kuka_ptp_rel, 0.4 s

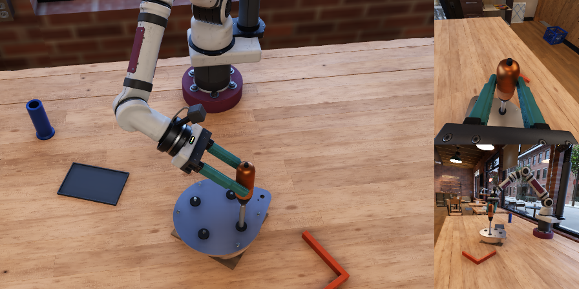R joints 26 37 96 43 84 26, 477 5 226, 37 79 -49, 91 -42 1, 35. Camera 985 -111 954, -64 8 -77, 12 99 0

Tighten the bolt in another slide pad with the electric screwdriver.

PTP_REL {A1 4.28, A2 1.71, A3 -7.29, A4 -6.48, A5 6.84, A6 1.16}
GRIP(25.5)
